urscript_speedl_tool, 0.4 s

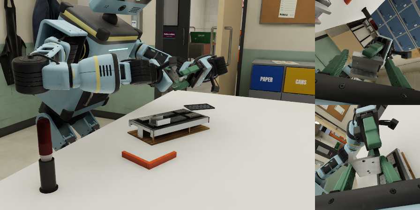R 63 172 1064, 56 19 81, 55 64 -53, 52. L 87 183 1063, -78 19 -60, 29 -74 -61, 79. Base. Camera 422, 0 25 97, 100 -2 0

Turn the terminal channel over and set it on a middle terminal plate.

speedl(in_tool([0.000, 0.000, 0.000, 0.00, 0.00, 0.00]), a=5) # right
rq_move(157) # right
speedl(in_tool([-0.001, 0.003, 0.014, 0.00, -0.01, 0.01]), a=5) # left
rq_move(72) # left
set_base([0.000, 0.000, 0.000])
